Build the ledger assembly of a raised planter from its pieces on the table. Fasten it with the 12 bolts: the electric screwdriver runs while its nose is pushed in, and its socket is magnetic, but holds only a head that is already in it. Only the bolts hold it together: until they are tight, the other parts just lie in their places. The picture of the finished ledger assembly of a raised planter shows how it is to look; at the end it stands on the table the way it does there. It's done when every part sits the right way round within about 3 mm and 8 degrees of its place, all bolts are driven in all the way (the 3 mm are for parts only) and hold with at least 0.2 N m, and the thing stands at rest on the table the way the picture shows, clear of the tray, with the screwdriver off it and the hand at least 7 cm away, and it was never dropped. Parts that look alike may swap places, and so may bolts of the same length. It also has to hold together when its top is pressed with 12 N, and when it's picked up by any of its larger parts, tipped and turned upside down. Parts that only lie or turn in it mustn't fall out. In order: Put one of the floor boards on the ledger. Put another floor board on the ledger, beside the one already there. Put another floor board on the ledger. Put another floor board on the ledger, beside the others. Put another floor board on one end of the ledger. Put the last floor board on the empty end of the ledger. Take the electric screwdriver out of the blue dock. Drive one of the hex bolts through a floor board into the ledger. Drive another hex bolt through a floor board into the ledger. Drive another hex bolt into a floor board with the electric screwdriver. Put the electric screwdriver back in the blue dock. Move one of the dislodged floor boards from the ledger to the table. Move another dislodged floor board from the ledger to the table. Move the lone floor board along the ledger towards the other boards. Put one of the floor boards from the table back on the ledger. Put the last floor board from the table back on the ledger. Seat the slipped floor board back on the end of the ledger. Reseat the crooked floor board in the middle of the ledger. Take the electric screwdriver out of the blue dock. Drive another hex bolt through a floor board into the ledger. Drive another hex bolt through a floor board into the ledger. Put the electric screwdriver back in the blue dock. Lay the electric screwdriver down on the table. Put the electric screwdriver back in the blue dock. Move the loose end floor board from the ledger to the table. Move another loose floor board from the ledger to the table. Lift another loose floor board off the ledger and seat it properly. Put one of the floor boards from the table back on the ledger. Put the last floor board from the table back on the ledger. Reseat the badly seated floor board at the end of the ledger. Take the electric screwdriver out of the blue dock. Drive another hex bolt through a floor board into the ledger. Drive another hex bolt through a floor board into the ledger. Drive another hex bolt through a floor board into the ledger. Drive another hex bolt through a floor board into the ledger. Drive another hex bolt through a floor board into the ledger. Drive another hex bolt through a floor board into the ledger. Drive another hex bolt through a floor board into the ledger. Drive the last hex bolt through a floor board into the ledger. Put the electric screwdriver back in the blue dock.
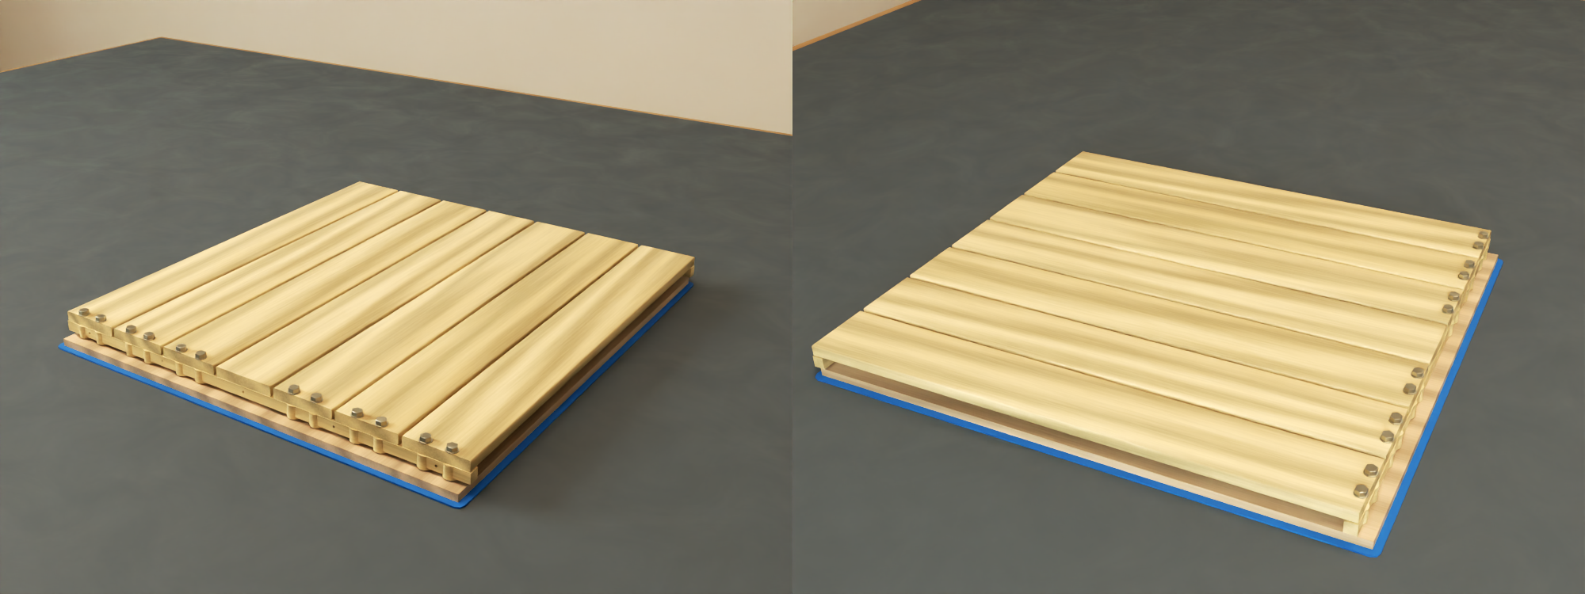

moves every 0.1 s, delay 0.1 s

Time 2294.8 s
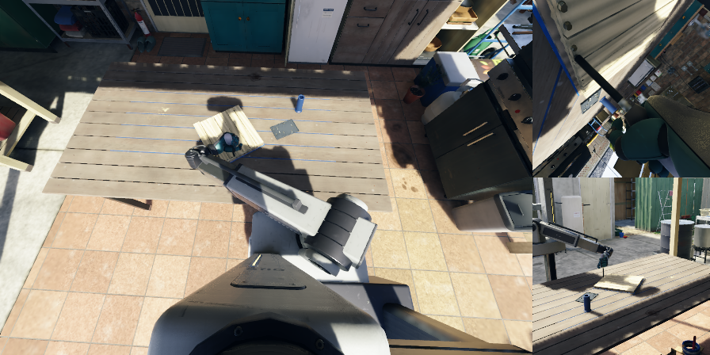C568 R470686367600506501498520598000t535565602i518532575m505529574r492526568l480527569e441664328

R501500503500495500500
R501500503500495500500t499502499
R501500503500495500500
R501500503500495500500
R501500503500495500500
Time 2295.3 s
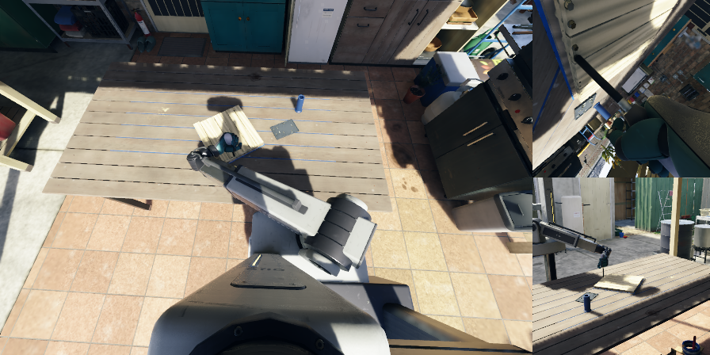C568 R470686369599506509490520597000t535565601i518532575m505529574r492526568l480527569e443664325

R501500503500495500500
R501500503500495500500
R501500503500495500500
R501500502500496500500t499502500
hold
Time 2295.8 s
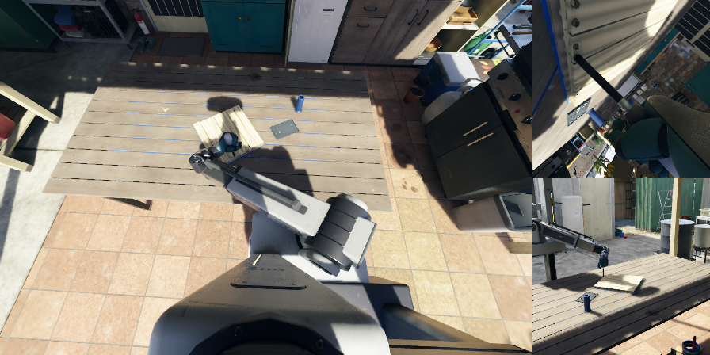C568 R470686370598506518481520596000t535565601i518532575m505529574r492526568l480527569e446664323

R501500501500499500500
hold
hold
Rt499502498
Rr499502487
hold
hold
hold
hold
Rr500502487
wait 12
Rt498502500
hold
hold
hold
hold
Rt499502498
hold
hold
Rt499502499
hold
hold
hold
hold
hold
hold
hold
hold
hold
hold
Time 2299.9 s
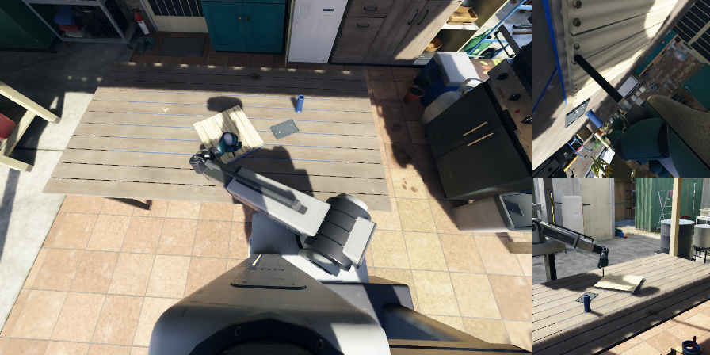C568 R470686370598506519480520596000t535565602i518532575m505529574r492526568l480527569e446664323

hold
Rl502500482
hold
R501500502500499500500
R501500502500497500500
R501500503500495500500
R500500503499495500500
R500500503499495500500
R500500503500495500500
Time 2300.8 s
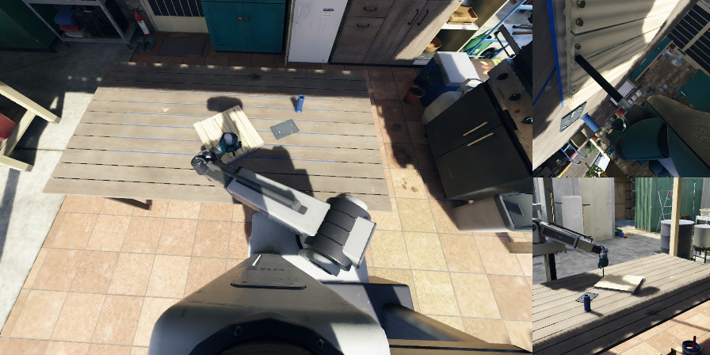C568 R470686371596506526473520594000t535565602i518532575m505529574r492526568l480527569e449663321

R501501502500495500500l503500482
R501501502500495501500
R500500503500495500500
R500500503500494500500
R500500503500494500500
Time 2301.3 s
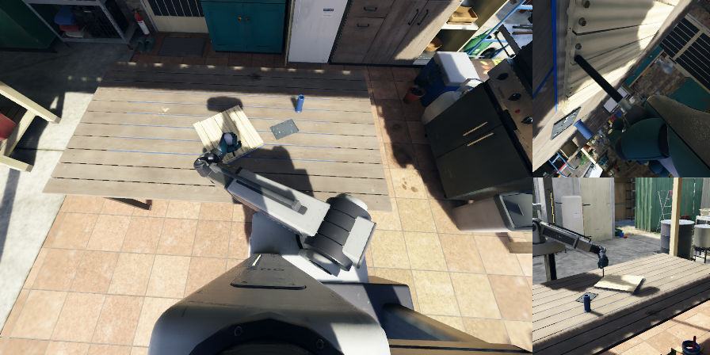C568 R469686373593506535464520591000t535565602i518532575m505529574r492526568l480527569e452663319

R500500502500495500500
R500500503500495500500
R500500503500495500500l502500483
R500500502499496500500
R501500501
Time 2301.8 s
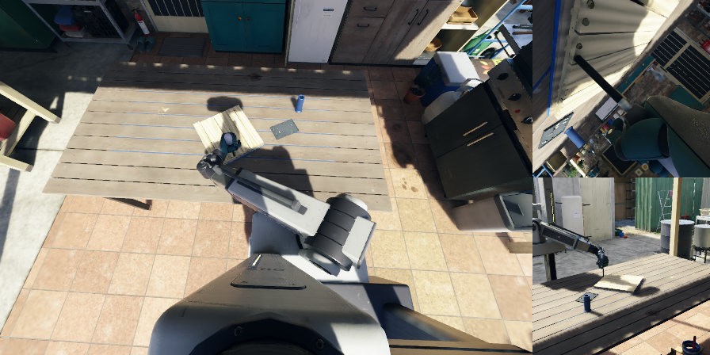C568 R469686374590506543456520588000t535565602i518532575m505529574r492526568l480527569e455663317

hold
hold
R501500501500500500500
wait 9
R501500501500499500500
R501500502500497500500
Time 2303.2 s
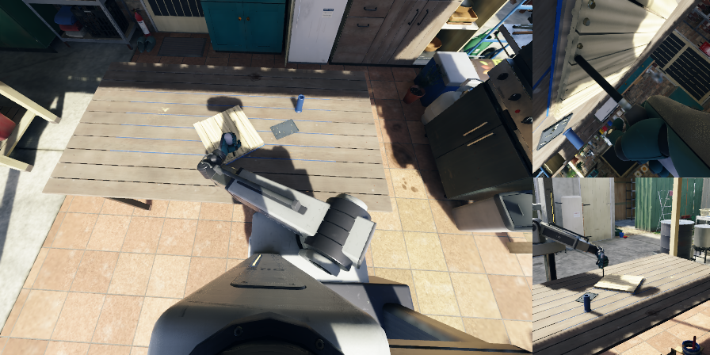C568 R469686374590506544456520587000t535565602i518532575m505529574r492526568l480527569e455663317

R500500502500496500500
R500500502500495500500r500502487
R500500503500495500500
R500500503500495500500
R500500503500495500500l503500482
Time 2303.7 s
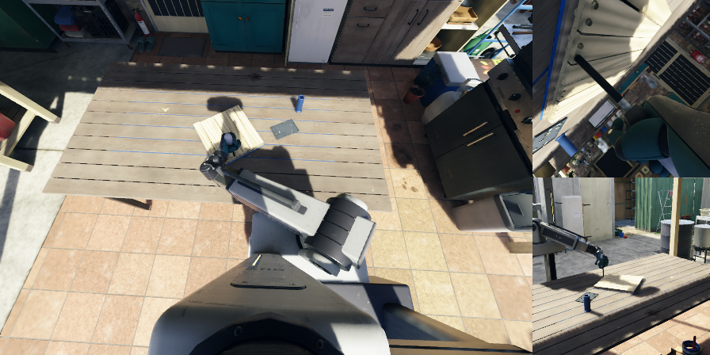C568 R468686375585506552448520583000t535565602i518532575m505529574r492526568l480527569e459663315

R500500502500495500500
R500500502500495500500
R500500503500495500500
R500500503500495500500
R500500502499494500500
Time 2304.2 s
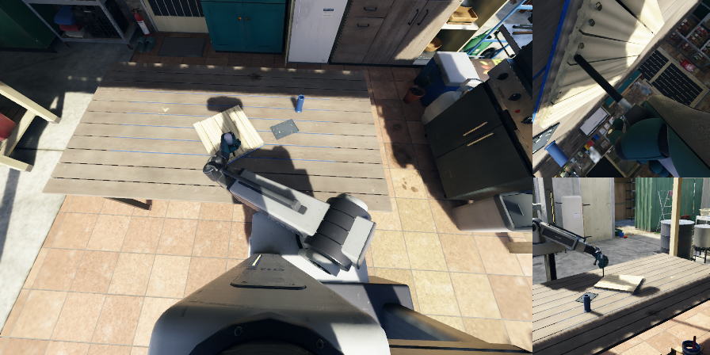C568 R467686377580506560440520578000t535565602i518532575m505529574r492526568l480527569e462663314

R500500502500495500500
R500500503500495500500l502500483
R500500502500496500500
R501500501500498500500
hold
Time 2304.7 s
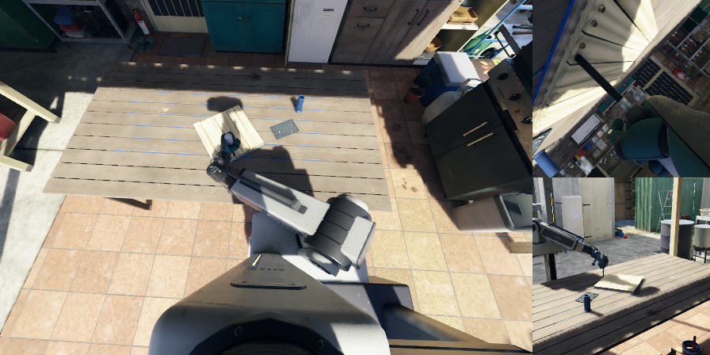C568 R467686377576506565435520574000t535565602i518532575m505529574r492526568l480527569e465662313

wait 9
Rr499502487
R500500501500499500500
R500500502500497500500
R500500502500496500500
R500501502500495500500
R500501503500495500500
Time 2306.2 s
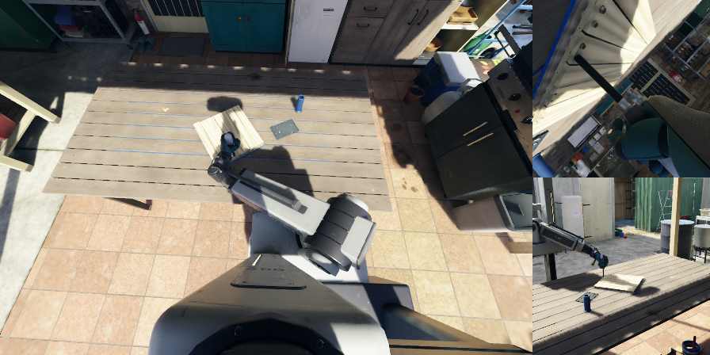C568 R466686378572506569431519570000t535565602i518532575m505529574r491526568l480527569e467662312

R500500503500495500500r500502487
R500500502500495499500
R499500502500494499500
R499500503500495500500
R500500503500495500500
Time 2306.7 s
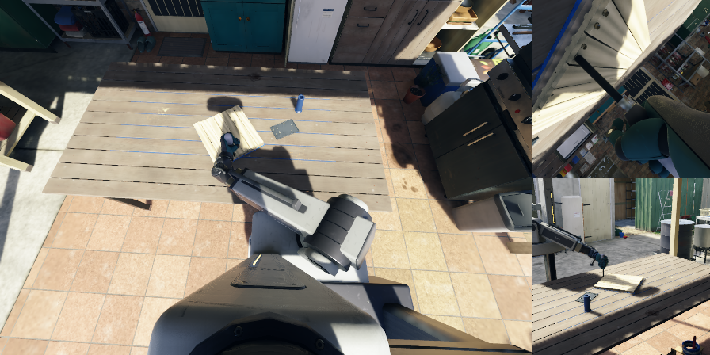C568 R465686379565506575425520563000t535565602i518532575m505529574r492526568l480527569e471662312

R500500502500495500500
R500500502500495500500
R500500502500495500500
hold
R501500501
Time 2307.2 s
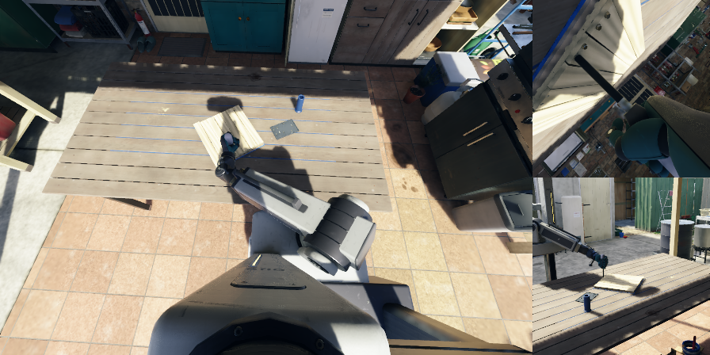C568 R464686380559507580420520557000t535565602i518532575m505529574r492526568l480527569e474662312

hold
hold
hold
hold
hold
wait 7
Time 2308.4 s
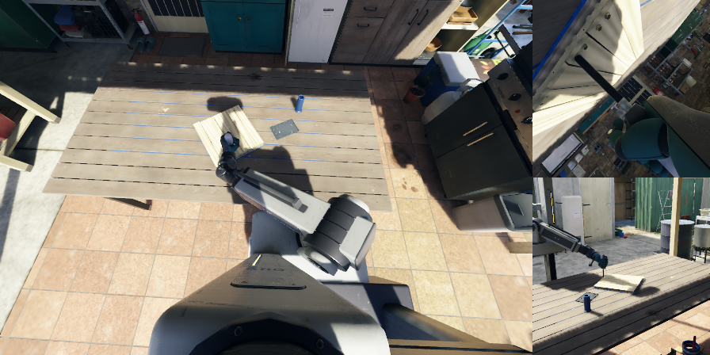C568 R464687380559507580420520557000t535565602i518532575m505529574r492526568l480527569e474662312

Rl503500482
hold
hold
hold
hold
hold
Rl502500483
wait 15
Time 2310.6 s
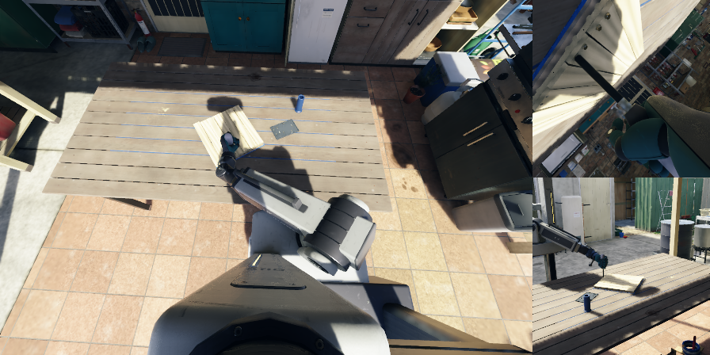C568 R464687380559507580420520557000t535565602i518532575m505529574r492526568l480527569e474662312

hold
hold
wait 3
Rr500502486
hold
hold
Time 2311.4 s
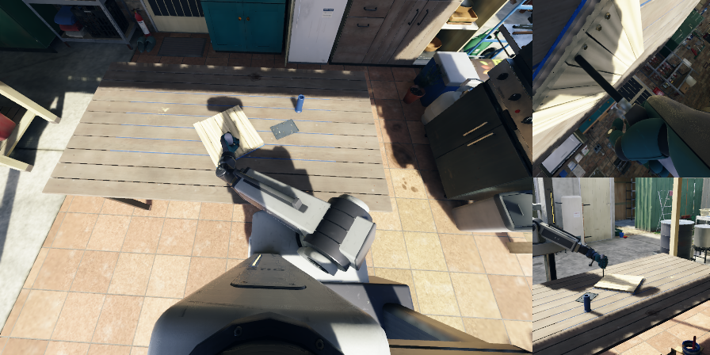C568 R464687380559507580420520557000t536565601i519532575m505529574r492526568l480527569e474662312

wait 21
Rt500501499
hold
hold
hold
Rt499502500
hold
hold
hold
hold
Rt498502498
hold
hold
hold
hold
hold
hold
hold
hold
Rt499502500
Rr499502487
hold
R501500502
hold
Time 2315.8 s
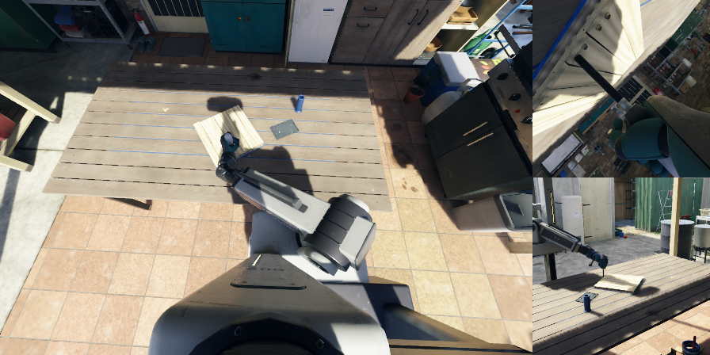C568 R464687380559507580420520557000t536565602i519532575m505529574r491526568l480527569e474662312

R501500501500501500500
R501500500500502500500
R501500500500503500500
R502500500l503500482
R502501500500502500500t498502498
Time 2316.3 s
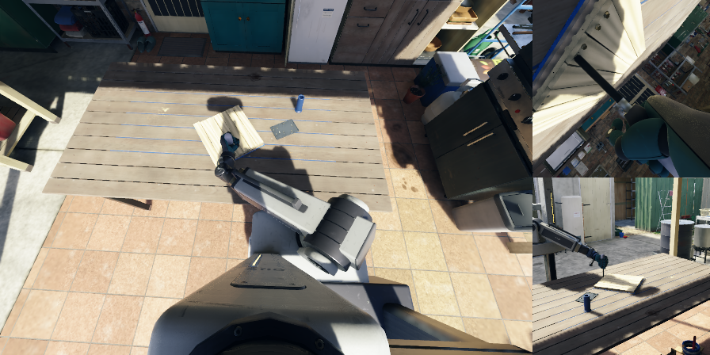C568 R464687379562507578422520559000t536565602i519532575m505529574r491526568l480527569e473662312

R502501500500503500500r500502486
R502500501
hold
R501499501
R500500502500499500500
